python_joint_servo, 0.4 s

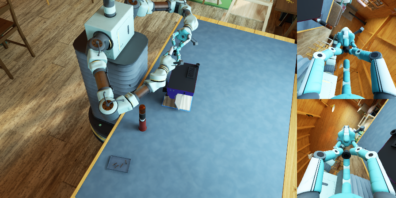R joints 71 54 -69 119 -35 32 -77, 430 -28 1105, 2 100 0, 0 0 -100, 19, tips 0 -19 146, 15 9 146, -14 8 146. L joints 71 51 -68 117 -37 35 -16, 433 18 1106, -2 -100 0, 87 -1 50, 31, tips 0 23 146, 20 -12 147, -20 -12 147. Torso joints 304. Base. Camera 713 -1063 2034, -24 57 -79, 92 40 1
right.servo_j([1.239, 0.936, -1.204, 2.078, -0.604, 0.564, -1.342])
right.gripper.move(0.019)
right.move_thumb(0.000, -0.019, 0.146)
right.move_index(0.015, 0.009, 0.146)
right.move_middle(-0.014, 0.008, 0.146)
left.servo_j([1.238, 0.892, -1.189, 2.040, -0.640, 0.613, -0.288])
left.gripper.move(0.031)
left.move_thumb(0.000, 0.023, 0.146)
left.move_index(0.020, -0.012, 0.147)
left.move_middle(-0.020, -0.012, 0.147)
torso.move(0.304)
base.move(0.000, 0.000, 0.000)

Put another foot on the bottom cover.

right.gripper.move(0.004)
right.move_thumb(0.000, -0.015, 0.144)
right.move_index(0.010, 0.006, 0.143)
right.move_middle(-0.010, 0.006, 0.143)
left.servo_j([1.216, 0.922, -1.159, 2.023, -0.630, 0.673, -0.328])
left.move_index(0.020, -0.012, 0.146)
left.move_middle(-0.020, -0.011, 0.146)
